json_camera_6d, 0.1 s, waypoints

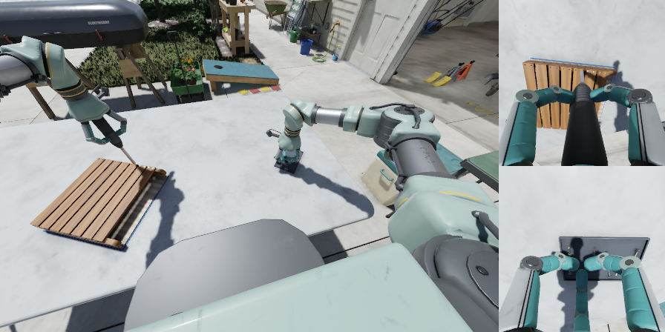R 162 -31 752, 0 63 77, 84 -42 34, 10, tips 0 -13 132, 11 6 133, -11 6 133. L -477 -103 579, 1 61 79, 91 -34 26, 27, tips 0 22 133, 16 -11 132, -21 -11 132. Base. Head -15 50. Camera 1354, 0 -63 -77
{"right": {"position": [0.162, -0.031, 0.752], "rotation": [-0.543, -0.649, 0.534, 0.840, -0.420, 0.343], "gripper": 0.010, "thumb": [0.000, -0.013, 0.132], "index": [0.011, 0.006, 0.133], "middle": [-0.011, 0.006, 0.133]}, "left": {"position": [-0.477, -0.103, 0.579], "rotation": [-0.422, -0.714, 0.559, 0.907, -0.336, 0.256], "gripper": 0.027, "thumb": [0.000, 0.022, 0.133], "index": [0.016, -0.011, 0.132], "middle": [-0.021, -0.011, 0.132]}, "base": [0.000, 0.000, 0.000], "head": [-0.262, 0.881]}

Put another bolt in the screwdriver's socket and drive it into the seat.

{"right": {"position": [0.161, -0.031, 0.752], "rotation": [-0.543, -0.649, 0.534, 0.840, -0.421, 0.342], "gripper": 0.010, "thumb": [0.000, -0.013, 0.133], "index": [0.011, 0.006, 0.133], "middle": [-0.011, 0.006, 0.133]}, "left": {"position": [-0.477, -0.103, 0.578], "rotation": [-0.419, -0.716, 0.558, 0.908, -0.336, 0.251], "gripper": 0.014, "thumb": [0.000, 0.006, 0.121], "index": [-0.001, 0.002, 0.119], "middle": [-0.004, 0.000, 0.121]}, "base": [0.000, 0.000, 0.001], "head": [-0.260, 0.881]}
